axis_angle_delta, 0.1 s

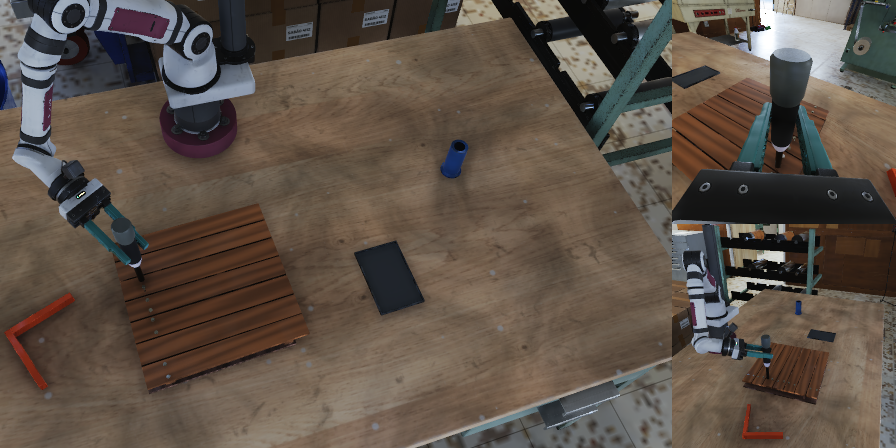R 375 -189 167, 81 51 -30, 53 -85 -1, 30. Camera 1003 -117 1210, -47 24 -85, 32 94 8

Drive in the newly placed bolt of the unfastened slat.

position: 0.0 0.0 -0.3; rotation: -0.51 0.52 0.69 0.2; gripper: 0.0
